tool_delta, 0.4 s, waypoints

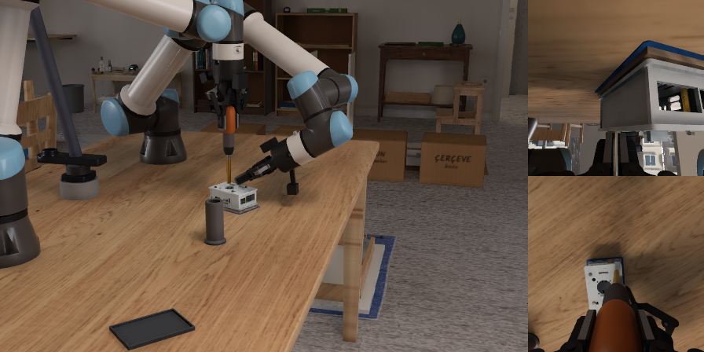R -89 310 1650, -1 100 0, 70 1 71, 34. L -49 454 1633, -82 51 26, -30 0 -95, 3. Camera 524, 0 27 96, 100 0 0

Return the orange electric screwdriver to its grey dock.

R500500488500500500466 L502500501500500500501
